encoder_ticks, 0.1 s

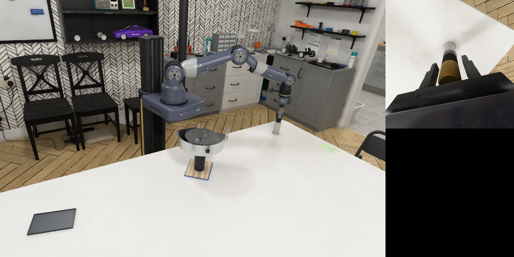R joints -52 77 30 0 73 24, 471 519 136, 0 0 -100, -47 88 0, 55. Torso joints 586. Base. Camera 1176 -892 776, -64 61 -46, 67 74 5
1462,2927,2392,2049,2874,2316,55,586,0,0,2048

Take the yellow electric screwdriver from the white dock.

1462,2929,2388,2049,2876,2316,15,586,0,0,2048
